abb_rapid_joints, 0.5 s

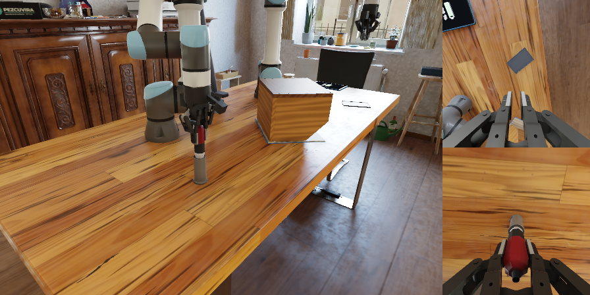R joints -42 -8 126 118 90 -45, 439 -576 161, 1 0 -100, 6 -100 0, 31. L joints -38 0 85 85 90 38, 526 617 382, 0 1 -100, 97 -24 0, 13. Camera 989 -1130 489, -58 69 -43, 76 64 1
T_ROB_R: MoveAbsJ [-41.7,-8.4,126.0,117.7,89.7,-45.3], vmax, fine, tool0;
T_ROB_R: g_MoveTo 30.6;
T_ROB_L: MoveAbsJ [-38.1,-0.1,85.1,84.9,90.1,38.2], vmax, fine, tool0;
T_ROB_L: g_MoveTo 13.2;

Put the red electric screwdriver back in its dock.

T_ROB_R: MoveAbsJ [-41.8,-8.3,125.9,117.7,89.7,-45.4], vmax, fine, tool0;
T_ROB_R: g_MoveTo 52.8;
